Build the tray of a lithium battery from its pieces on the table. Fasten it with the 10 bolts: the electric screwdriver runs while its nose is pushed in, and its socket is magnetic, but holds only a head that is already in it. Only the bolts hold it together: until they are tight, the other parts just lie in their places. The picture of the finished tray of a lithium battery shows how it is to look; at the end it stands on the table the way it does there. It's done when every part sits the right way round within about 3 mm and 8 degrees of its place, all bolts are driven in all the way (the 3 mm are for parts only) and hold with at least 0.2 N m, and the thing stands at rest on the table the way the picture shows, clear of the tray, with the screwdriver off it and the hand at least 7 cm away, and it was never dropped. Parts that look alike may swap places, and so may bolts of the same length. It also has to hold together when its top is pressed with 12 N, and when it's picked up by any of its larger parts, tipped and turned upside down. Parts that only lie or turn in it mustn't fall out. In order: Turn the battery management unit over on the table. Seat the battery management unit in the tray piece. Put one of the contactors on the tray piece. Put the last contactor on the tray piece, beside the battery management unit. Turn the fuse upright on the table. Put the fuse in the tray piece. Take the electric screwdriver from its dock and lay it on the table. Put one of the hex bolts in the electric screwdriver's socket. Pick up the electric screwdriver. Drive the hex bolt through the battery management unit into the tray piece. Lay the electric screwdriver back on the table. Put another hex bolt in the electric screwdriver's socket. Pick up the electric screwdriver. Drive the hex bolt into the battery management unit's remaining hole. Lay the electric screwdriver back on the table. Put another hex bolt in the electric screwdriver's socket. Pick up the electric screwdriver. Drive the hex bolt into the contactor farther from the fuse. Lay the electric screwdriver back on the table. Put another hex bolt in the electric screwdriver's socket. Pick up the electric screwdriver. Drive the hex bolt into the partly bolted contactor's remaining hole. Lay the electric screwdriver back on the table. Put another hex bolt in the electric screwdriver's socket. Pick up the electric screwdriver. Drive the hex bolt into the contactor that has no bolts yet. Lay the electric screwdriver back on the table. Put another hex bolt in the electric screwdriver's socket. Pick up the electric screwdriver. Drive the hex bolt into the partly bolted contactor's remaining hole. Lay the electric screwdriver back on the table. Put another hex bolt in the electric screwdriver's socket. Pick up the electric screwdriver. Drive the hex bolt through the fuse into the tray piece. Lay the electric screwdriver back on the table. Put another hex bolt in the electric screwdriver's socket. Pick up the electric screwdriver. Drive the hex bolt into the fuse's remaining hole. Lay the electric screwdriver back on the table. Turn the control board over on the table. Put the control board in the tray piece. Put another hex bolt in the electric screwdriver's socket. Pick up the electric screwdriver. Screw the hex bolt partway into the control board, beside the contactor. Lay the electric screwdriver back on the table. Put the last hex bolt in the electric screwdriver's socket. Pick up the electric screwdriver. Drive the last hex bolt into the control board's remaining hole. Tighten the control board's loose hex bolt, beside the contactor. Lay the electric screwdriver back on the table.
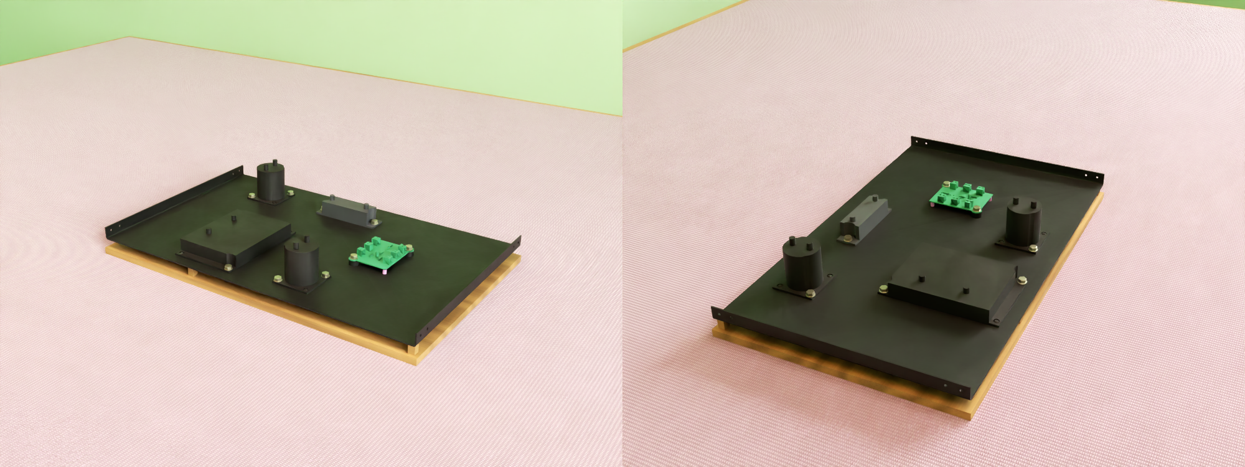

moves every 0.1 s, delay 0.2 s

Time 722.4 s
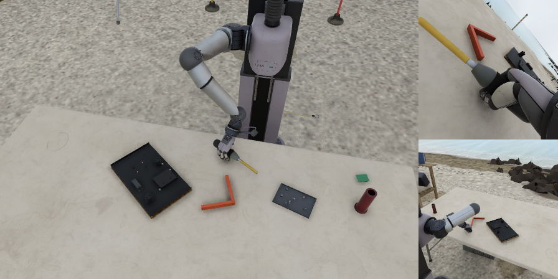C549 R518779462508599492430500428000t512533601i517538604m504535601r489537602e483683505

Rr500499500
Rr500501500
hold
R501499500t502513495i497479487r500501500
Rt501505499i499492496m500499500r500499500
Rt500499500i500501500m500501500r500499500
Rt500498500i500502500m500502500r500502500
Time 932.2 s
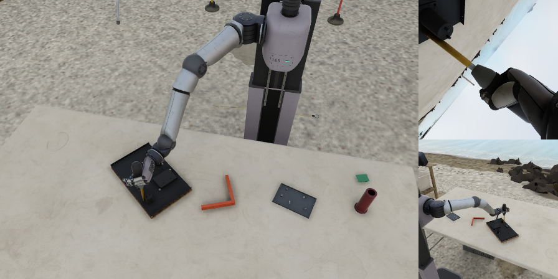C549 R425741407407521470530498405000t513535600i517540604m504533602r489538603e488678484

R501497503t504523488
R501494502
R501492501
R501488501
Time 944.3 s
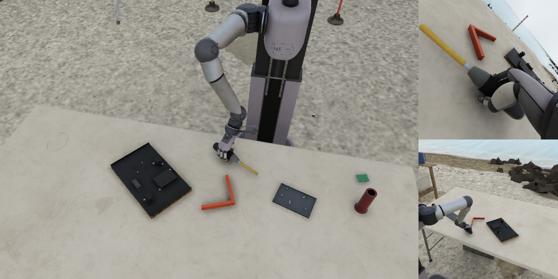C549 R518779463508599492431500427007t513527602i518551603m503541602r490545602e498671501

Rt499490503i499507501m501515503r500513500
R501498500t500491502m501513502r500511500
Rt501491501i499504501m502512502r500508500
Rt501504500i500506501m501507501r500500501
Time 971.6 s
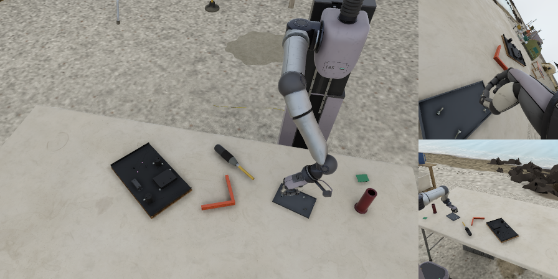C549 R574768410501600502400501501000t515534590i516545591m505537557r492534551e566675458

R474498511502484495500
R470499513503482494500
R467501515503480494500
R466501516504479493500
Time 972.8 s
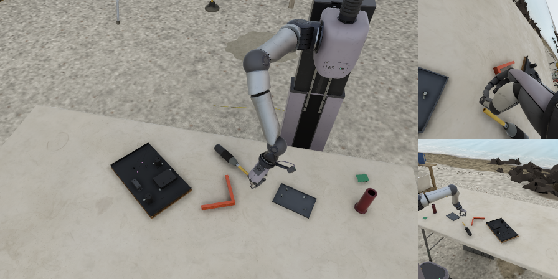C549 R544768423515597519419523445000t515534590i516545591m505537557r492534551e538664474

R494500503501495499500
R497499502
hold
hold
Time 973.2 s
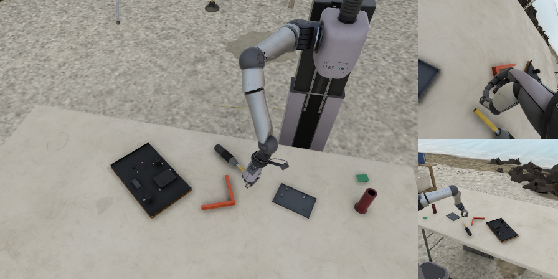C549 R540768424515596522425526439000t515534590i516545591m505537557r492534551e536664476

hold
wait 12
R501500501500500501500
R502500502499500501500
R503502504498500503500
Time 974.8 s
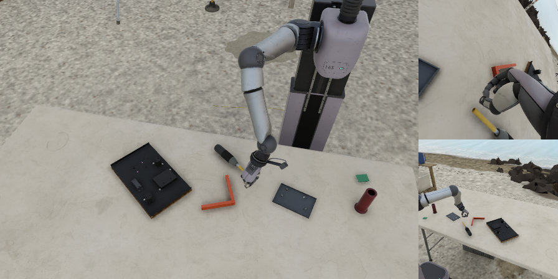C549 R540768424515596522425526439000t515534590i516545591m505537557r492534551e536664476

R505504506497500505500
R506507509495500506500
R508510511493500508500
R509511513492500509500
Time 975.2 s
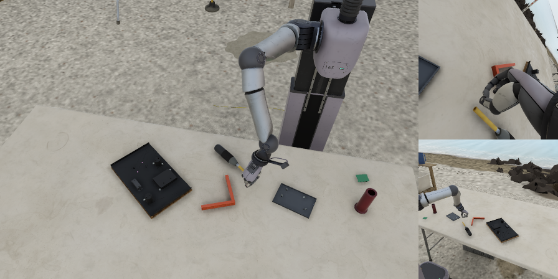C549 R541770426510598519424520438000t515534590i516545591m505537557r492534551e536664476

R509513512492500509500
R509513512493500509500
R507513511494500507500
R506511509495499505500
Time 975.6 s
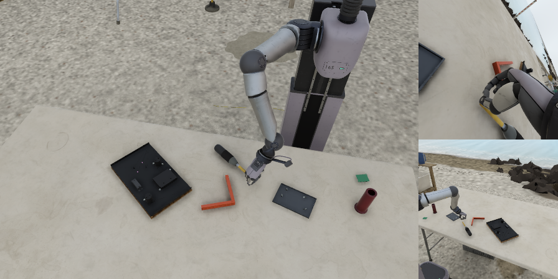C549 R543775430499599510422506437000t515534590i516545591m505537557r492534551e537667474

R503508506497500503500
R502505504
R501503502
hold
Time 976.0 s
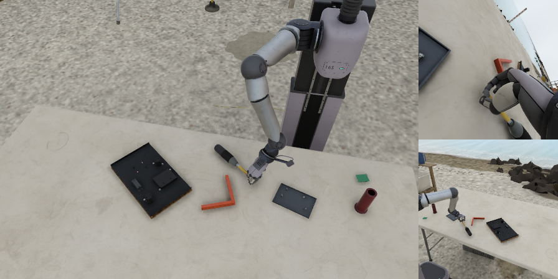C549 R544778432495600506422500437000t515534590i516545591m505537557r492534551e538671474

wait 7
R500499501
hold
R499499501
R499499502
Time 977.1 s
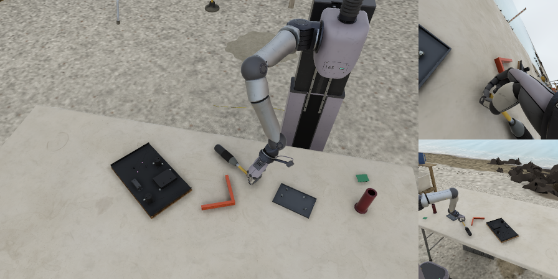C549 R544779432495600506422500437000t515534590i516545591m505537557r492534551e538671474

hold
R500499502
R500498501
R499498501
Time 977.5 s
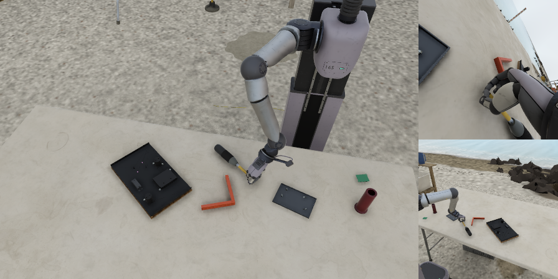C549 R543778433495600506422500437000t515534590i516545591m505537557r492534551e538671474

R499499502
R499499502
R500499502
R500500502
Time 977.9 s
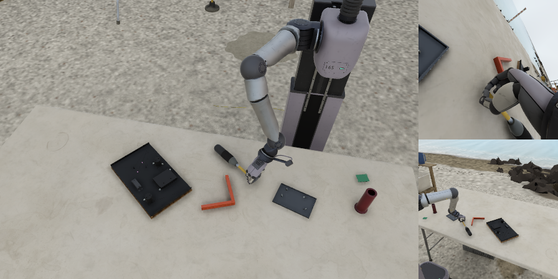C549 R543778433495600506422500437000t515534590i516545591m505537557r492534551e537671474

hold
R501501502
hold
R501501501
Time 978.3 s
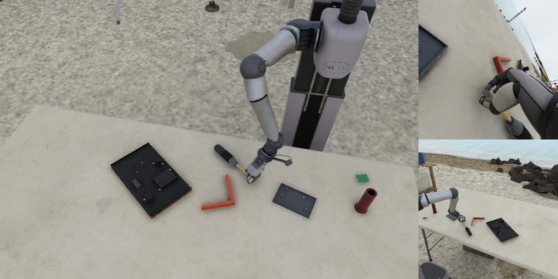C549 R543778433495600506422500437000t515533590i516545591m505537557r492534551e537671474

R500501501
hold
R500500502496500498500
R499499502492500494500
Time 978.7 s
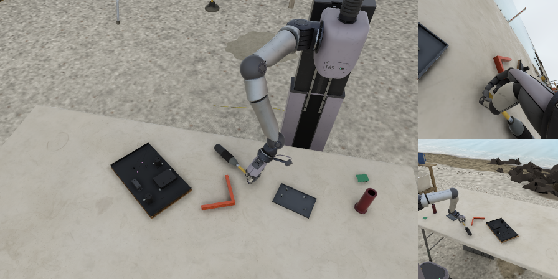C549 R543779434495600506422500437000t515533590i516545591m505537557r492534551e537671474

R499498502489500491500
R499498502489500490500
R500498502494500490500
R500499503500500489500
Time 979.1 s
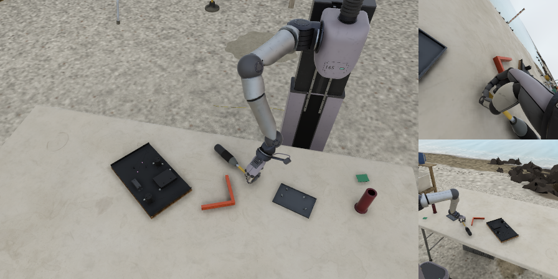C549 R543779433500600499422499437000t516533590i516545591m505537557r492534551e534672477

R500500502506500488500
R501500502510500487500
R501499502511500487500
R502499501510500488500e504490496
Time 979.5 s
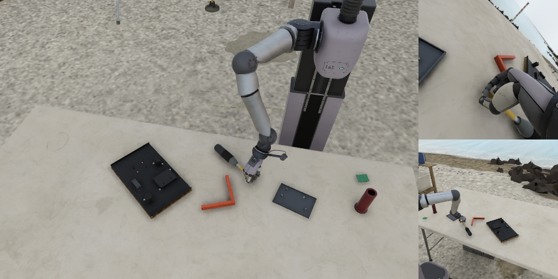C549 R543779434513599497423508437000t516533590i516545591m505537557r492534551e531671482

R501498500504500494500
R500499500498500502500
R500499500492500510500
R500500499488500514500t499502499
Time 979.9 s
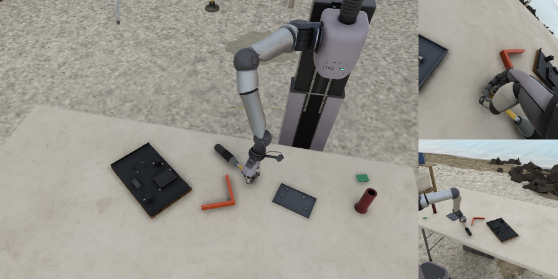C549 R544779435526596507425525439000t516533590i516545591m505537557r492534551e532667480

R500500499485500517500
R500499499484500517500
R500499499485500517500
R501499499486500515500
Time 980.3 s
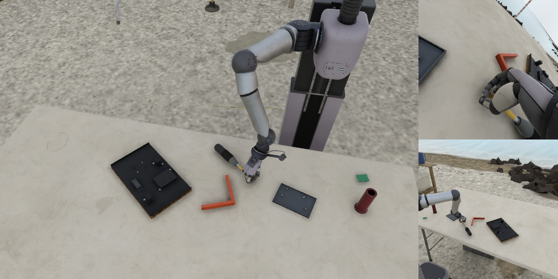C549 R543779434509599494423503437000t515533590i516545591m505537557r492534551e530673482

R501499499487500514500
R501499499489500512500
R501499500492499503500
R501499501496498493500
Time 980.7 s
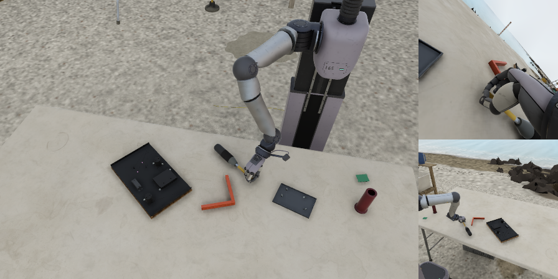C549 R542779433491597478424479438000t515534590i516545591m505537557r492534551e533678480

R500499502499498485500
R500498502501498480500
R501498503503499481500
R501498502506500485500
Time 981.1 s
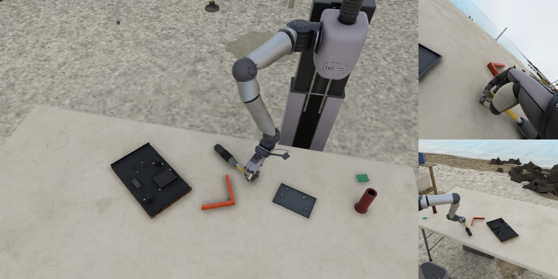C549 R542779433499596474424482438000t515534590i516545591m505537557r492534551e529677484

R501499502505500490500
hold
R502499500
R503499498501500500500
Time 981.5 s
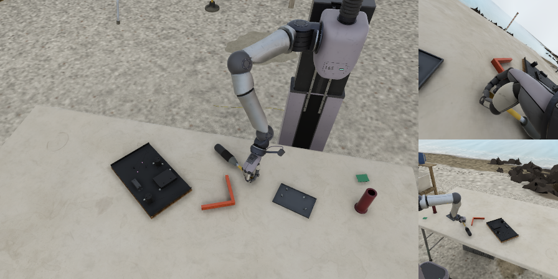C549 R543779433516596478422499437000t515534590i516545591m505537557r492534551e527674487

R504499497
R505499496
R504499495
R503498495
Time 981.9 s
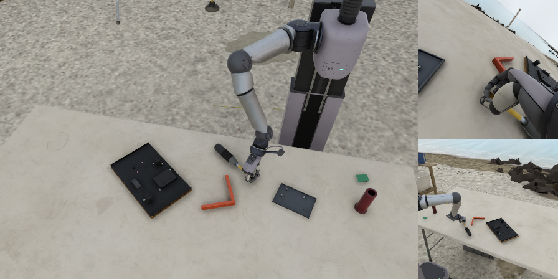C549 R543779433516596480422500437000t514534590i516545591m505537557r492534551e528674486

hold
Ri500499500
hold
hold
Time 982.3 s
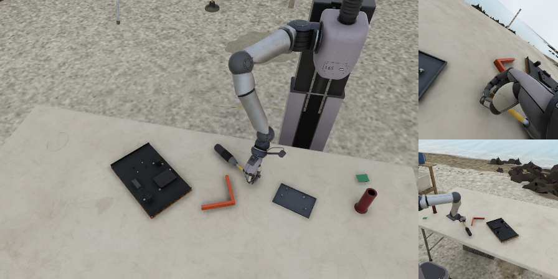C549 R544778432516597480422500437000t514534590i516544591m505537557r492534551e528674485

hold
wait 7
R501498500
R503493498503500502500
R504487497506500505500
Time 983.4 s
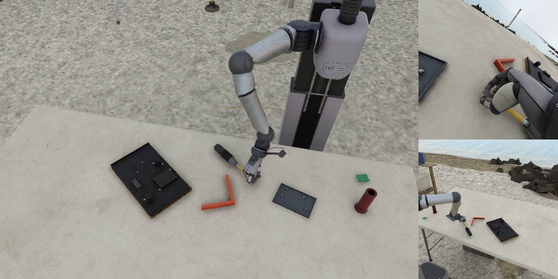C549 R544778431516596480422500437000t514534590i516544591m505537557r492534551e528674485

R505481496509500508500
R505476496511500510500
R505472497513500511500
R503472499513500511500
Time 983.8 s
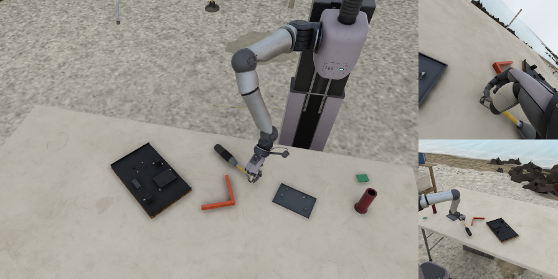C549 R545773430509599488422500437000t514534590i516544591m505537557r492534551e532667480

R502480500510500508500
R501489500
hold
hold
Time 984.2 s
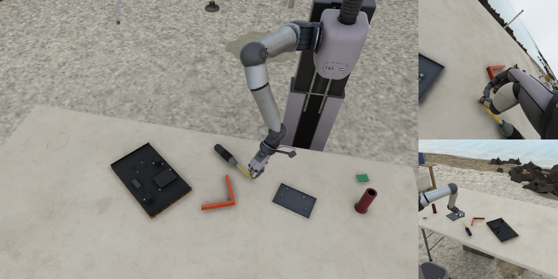C549 R545765430499600500422500437000t514534590i516544591m505537557r492534551e537659476

hold
hold
hold
hold
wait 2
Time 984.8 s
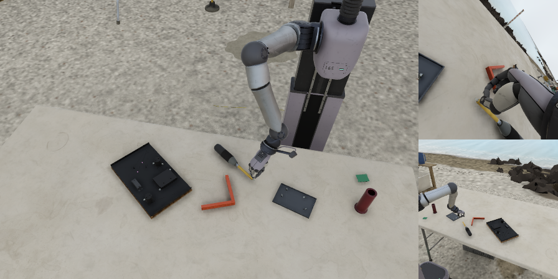C549 R545765430499600501422500437000t514534590i516544591m505537557r492534551e538659476

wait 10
B497501500
B487504500
B472508500
B459512500
B451515499
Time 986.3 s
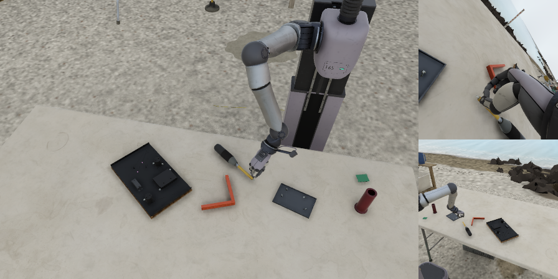C549 R547766433499600501422500437000t514534590i516544591m505537557r492534551e539659478

B446517499
B445517499
B449515500
B457512500
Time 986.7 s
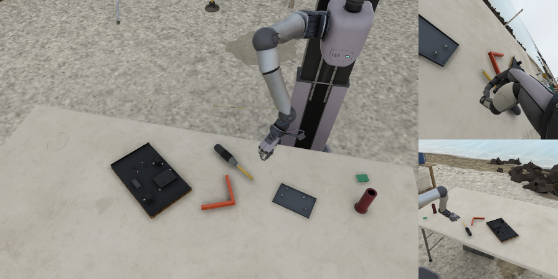C549 R560765457499600501422500437000t514534590i516544591m505537557r492534551e552659502

B469509500
B482506500
hold
hold
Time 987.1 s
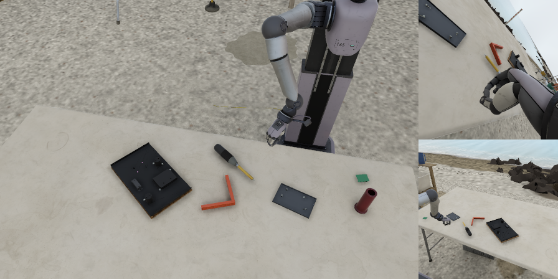C549 R568765471499600500422499437000t514534590i516544591m505537557r492534551e560659515

hold
hold
hold
hold
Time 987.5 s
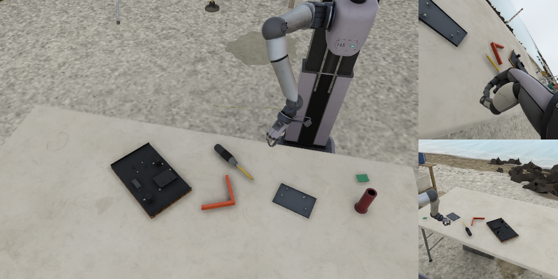C549 R567765470499600501422500437000t514534590i516544591m505537557r492534551e560659515

hold
hold
hold
hold
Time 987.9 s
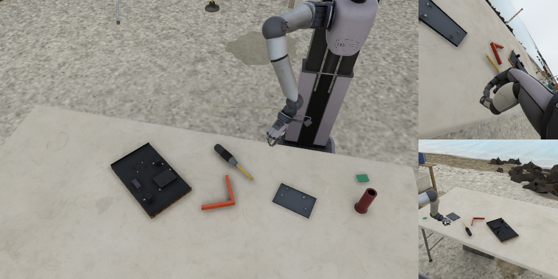C549 R567765470499600501422500437000t514534590i516544591m505537557r492534551e560659515

hold
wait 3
R492499499
R473498496
R455497493
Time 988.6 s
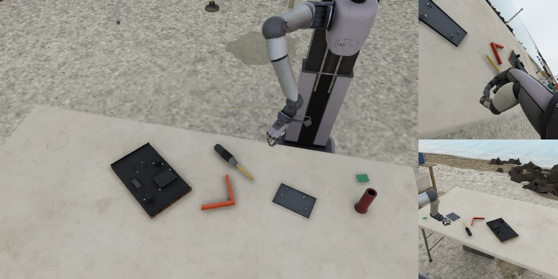C549 R567765470499600501422500437000t514534590i516544591m505537557r492534551e560659515

R446497493
R445497494
R445495493
R446494491
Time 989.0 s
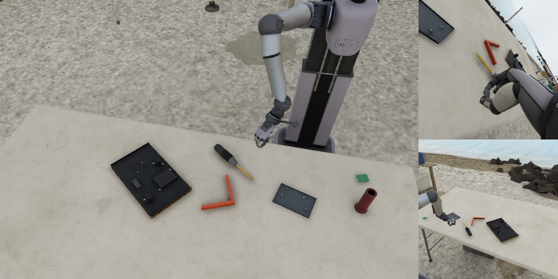C549 R550765467500600501422500437000t514534590i516544591m505537557r492534551e556658520

R445494491e493505507
R445496492
R445497493
R454497494
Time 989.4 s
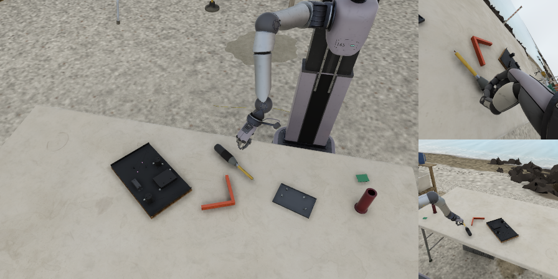C549 R531763464500600501422500437000t514534590i516544591m505537557r492534551e553659522

R472497495499499501500
hold
hold
R500498501
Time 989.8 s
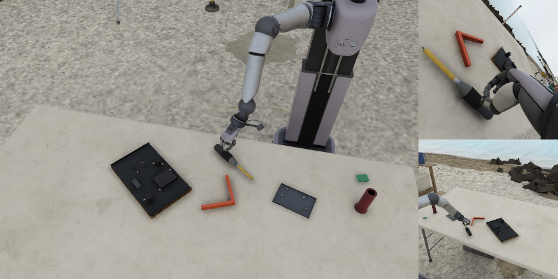C549 R519763462499600500423500437000t514534590i516544591m505537557r492534551e554661521

hold
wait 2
Rt500497505i499505506m500500503r500500501
Rt499487512i497519514m499500520r500496511
Rt499470515i498534514m498522542r499510539
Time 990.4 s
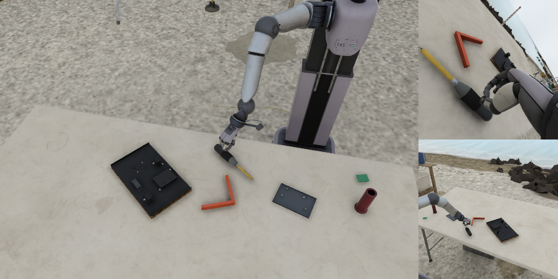C549 R518763462499600500423499437000t514534591i516545593m505537558r492534551e554661521

Rt498462509i500537506m497542542r498536550
Rt499468502i503524500m499551527r498559537
Rt500482499i504512498
Ri503505499m501517501
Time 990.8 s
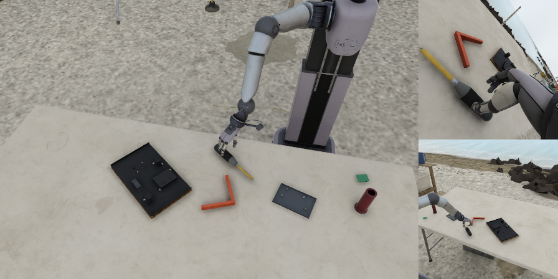C549 R518763462499600500423499437067t513498605i514584605m503571604r490563603e554661521

Rt500497499m500507499r500509498
Rm500503500
Rr500501500
hold
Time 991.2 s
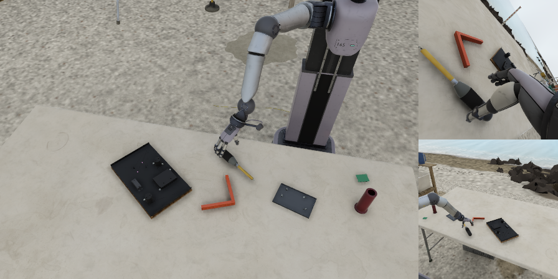C549 R518763463499600500423499437081t513490603i517589604m503589605r489590602e554661521

hold
hold
hold
hold
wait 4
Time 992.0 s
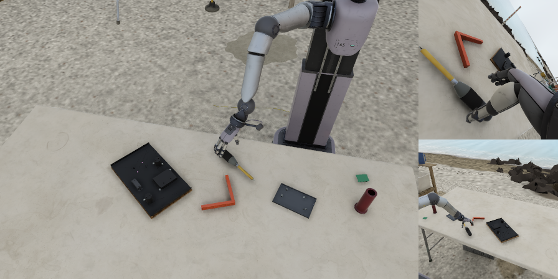C549 R518763462499600500423499437081t513490603i517589604m503590605r489590602e554661521

R501501501t500507502i500497501m500497500r500497500
R502510502500501500500t500515501i500489501m500488500r500488500
R502522503t500514501i500488501
R501528503500501500500t500505500i500489500m500488500r500489500
R500530503500501500500t500503500i500497500m500495500r500496500
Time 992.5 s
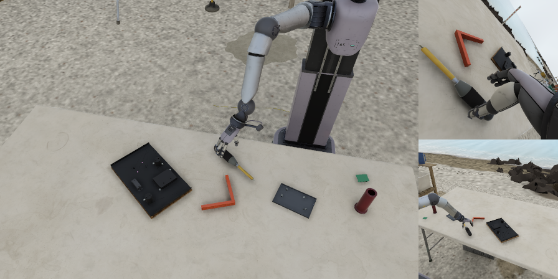C549 R519765463499600500422499437070t513499605i517581606m503583605r489583602e554662521

R500526501i500501500m500501500r500496500
R501522500t500510500i500498500m500500499
R501514500t501518499i500492500m500497500
Rt501527496i500485500m500492500
